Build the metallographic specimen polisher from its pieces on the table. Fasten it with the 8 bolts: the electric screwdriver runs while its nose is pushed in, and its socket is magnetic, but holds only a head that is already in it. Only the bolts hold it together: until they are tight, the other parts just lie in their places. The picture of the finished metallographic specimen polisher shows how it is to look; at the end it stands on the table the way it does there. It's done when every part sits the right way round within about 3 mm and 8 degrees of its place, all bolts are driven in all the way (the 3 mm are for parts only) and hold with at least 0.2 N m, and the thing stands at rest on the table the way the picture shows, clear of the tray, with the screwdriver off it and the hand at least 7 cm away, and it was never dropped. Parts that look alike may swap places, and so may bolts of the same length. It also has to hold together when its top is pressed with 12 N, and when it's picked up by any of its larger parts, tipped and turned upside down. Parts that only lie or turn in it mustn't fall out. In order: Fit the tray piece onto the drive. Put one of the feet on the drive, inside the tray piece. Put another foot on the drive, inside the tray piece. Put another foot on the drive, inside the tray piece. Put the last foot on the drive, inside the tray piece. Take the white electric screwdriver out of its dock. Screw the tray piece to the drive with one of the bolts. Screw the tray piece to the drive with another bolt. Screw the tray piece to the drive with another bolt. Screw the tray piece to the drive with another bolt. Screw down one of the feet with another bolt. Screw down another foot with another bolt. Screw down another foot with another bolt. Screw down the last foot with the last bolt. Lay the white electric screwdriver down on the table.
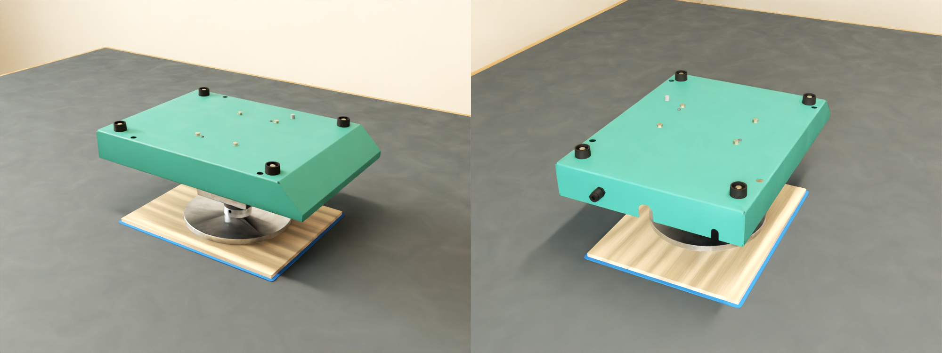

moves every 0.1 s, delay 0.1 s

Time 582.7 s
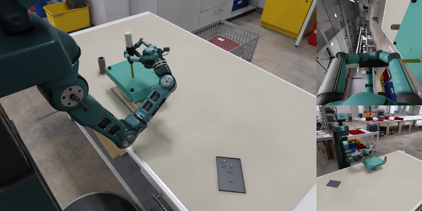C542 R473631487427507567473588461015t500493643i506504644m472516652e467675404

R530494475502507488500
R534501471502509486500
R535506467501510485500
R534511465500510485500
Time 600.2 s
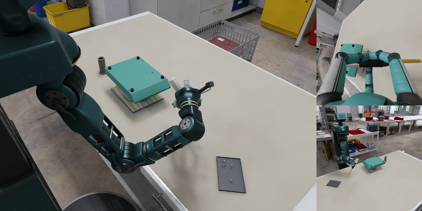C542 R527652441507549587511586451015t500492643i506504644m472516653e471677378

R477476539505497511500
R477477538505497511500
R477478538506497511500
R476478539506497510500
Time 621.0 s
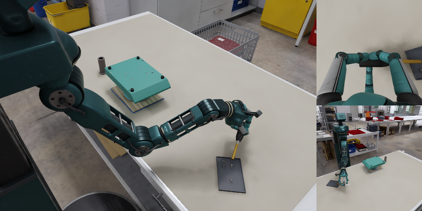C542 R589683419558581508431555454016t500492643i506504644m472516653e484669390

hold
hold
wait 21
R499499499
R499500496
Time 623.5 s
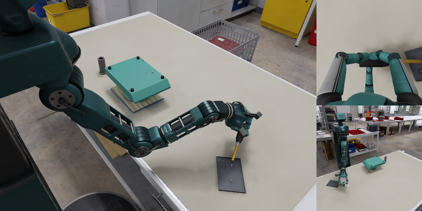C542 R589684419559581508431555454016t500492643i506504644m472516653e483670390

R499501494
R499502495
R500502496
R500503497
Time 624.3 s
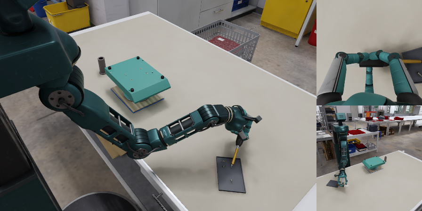C542 R589686416559581508431555454016t500492643i506504644m472516653e482670389

R498500497
R497499496
R496499495
R494499493
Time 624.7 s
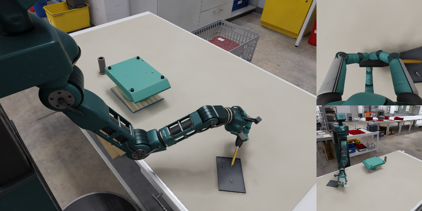C542 R589686415558581508431555454016t500492643i506504644m472516653e482671388

R492500490
R492500488
R492499487
R492499488
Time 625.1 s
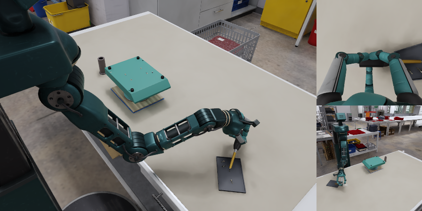C542 R586687411559581508431555454016t500492643i506504644m472516653e479673386

R492499489
R492499489
R492499488
R492500489
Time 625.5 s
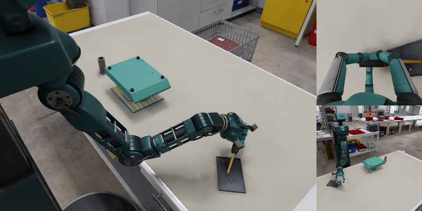C542 R582687406559581508431555454016t500492643i506504644m472516653e476675384

R492500489
R492499488
R492499488
R492499488
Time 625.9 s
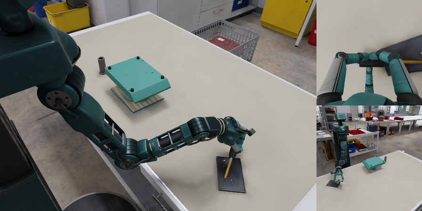C542 R579687401559581508431555454016t500492643i506504644m472516653e473676381

R492499489
R491499489
R493499491
R495499493
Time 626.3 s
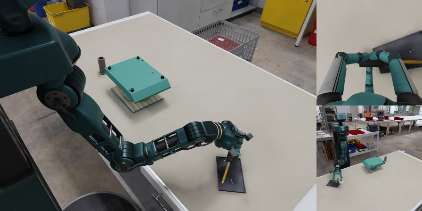C542 R576687396559581508431555454016t500492643i506504644m472516653e470678379

R497499494
R498499496
hold
R499499499
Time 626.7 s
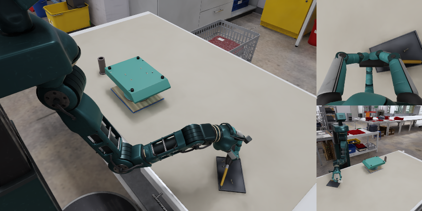C542 R574687393559581508431555454016t500492643i506504644m472516653e468678379

R499498498
hold
R499499498
hold
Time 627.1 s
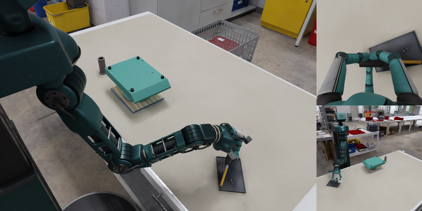C542 R574686393559581509431555454016t500492643i506504644m472516653e468678378

hold
R500499498
R500498499
R500497500
R501495503
R503492508
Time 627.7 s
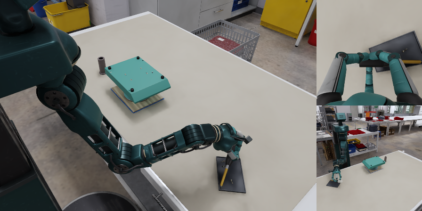C542 R574686393558581508431555454016t500492643i506504644m472516653e469678378

R504492510
R503495506
hold
hold
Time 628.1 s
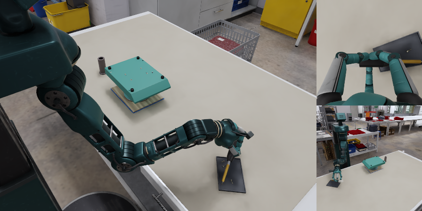C542 R576684396559581508431555454016t500492643i506504644m472516653e471677380

hold
R499499500
hold
hold
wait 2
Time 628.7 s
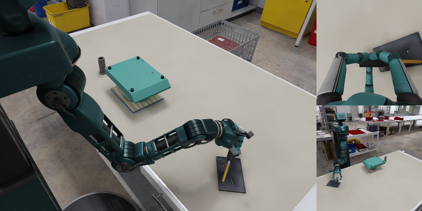C542 R576684396559581508431555454016t500492643i506504644m472516653e471677380

hold
hold
hold
hold
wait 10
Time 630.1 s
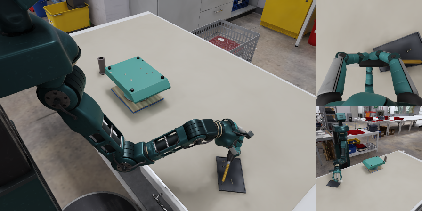C542 R576684396559581508431555454016t500492643i506504644m472516653e471677380

hold
hold
hold
hold
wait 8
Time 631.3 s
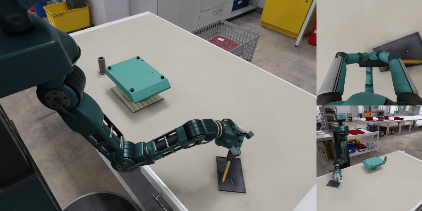C542 R576684396558581508431555454016t500492643i506504644m472516653e471677380

hold
hold
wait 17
R500498500
R500495501
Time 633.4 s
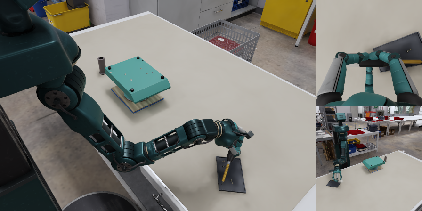C542 R576684396558581508431555454016t500492643i506504644m472516653e471677380

R499492502
R498489505500499500500
R497485509502498500500
R496482516504497500500
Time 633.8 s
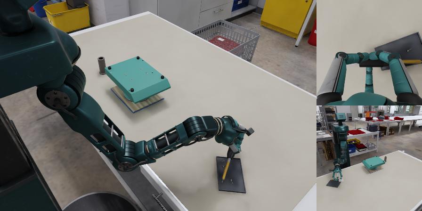C542 R575680397558581509431555453016t500492643i506504644m472516653e472677380

R493481524506495500500
R489481531508493500500
R485482536510492499500
R483482540511491499500
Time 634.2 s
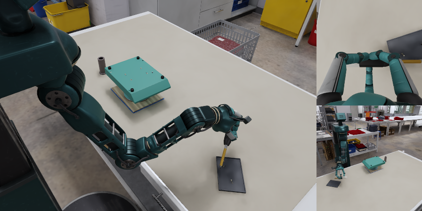C542 R572672409557579522435560453016t500492643i506504644m472516653e474676382

R482481542511490500500
R482481541511489500500
R481480541511489500500
R480479541510490500500
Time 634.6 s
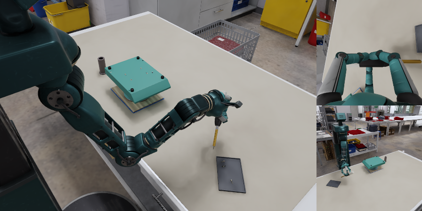C542 R564665428553573543443568455016t500492643i506504644m472516653e473676384

R479478540510490499500
R479480540510489499500
R480481540510488500500
R480481540510488500500
